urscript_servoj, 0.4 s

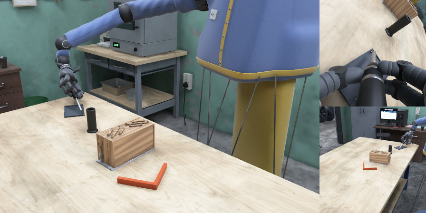R joints 66 65 -86 78 -58 53 57, 718 -432 70, -6 86 -50, 66 41 63, 15, tips 0 -24 159, 15 15 159, -15 13 160. Torso joints 715. Base. Camera 939 1100 593, -39 -85 -37, -91 41 0
servoj([1.1469, 1.1353, -1.5075, 1.3667, -1.0158, 0.9197, 0.9909])
rq_move(229)
set_thumb([0.000, -0.024, 0.159])
set_index([0.015, 0.015, 0.159])
set_middle([-0.015, 0.013, 0.160])
set_torso([0.715])
set_base([0.000, 0.000, 0.0000])

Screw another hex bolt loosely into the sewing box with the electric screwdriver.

servoj([1.1357, 1.1127, -1.4725, 1.3345, -1.1072, 0.9155, 1.2153])
rq_move(254)
set_thumb([0.000, -0.011, 0.152])
set_index([0.015, 0.007, 0.154])
set_middle([-0.015, 0.003, 0.154])
